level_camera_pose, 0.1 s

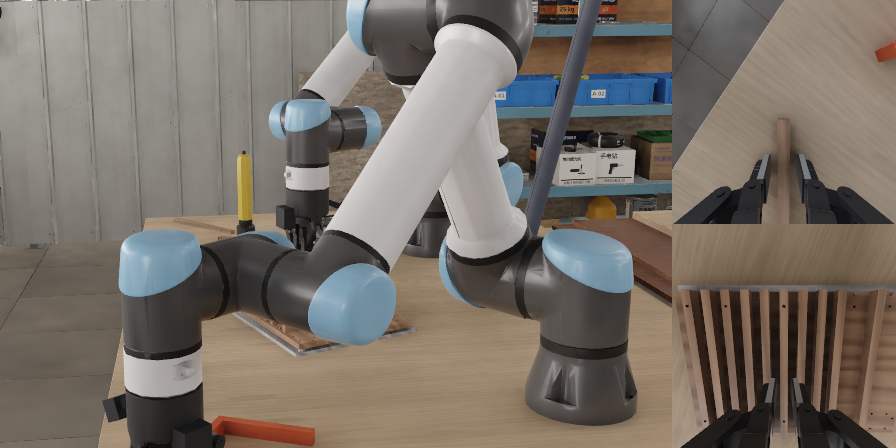R -52 457 1595, -1 100 0, 50 0 -87, 16. L -172 512 866, -1 100 1, 70 0 72, 28. Camera 539, 0 23 97, 100 0 0
R487614649499600500550500413016 L457628466499600501570500572028

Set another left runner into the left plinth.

L457628466499600501570500572000
